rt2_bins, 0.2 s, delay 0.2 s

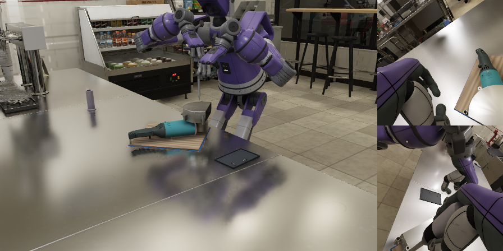R 411 104 302, -2 5 -100, 52 86 3, 29, tips 15 22 125, 23 66 125, 7 66 126, -10 43 56. L 510 230 258, 0 -1 -100, -98 18 0, 7, tips 18 -32 106, 18 -63 108, 6 -44 74, -10 -40 66. Base. Camera 1616 1043 572, -72 -60 -34, -63 77 -2

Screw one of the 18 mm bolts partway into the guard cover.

0 128 127 124 128 128 128 217 128 128 128 128 128 128 128 128 128 128 128 128 128 128 128 128 128 128 237 128 128 128 128 128 128 128 128 128 128 128 128 128 128 128
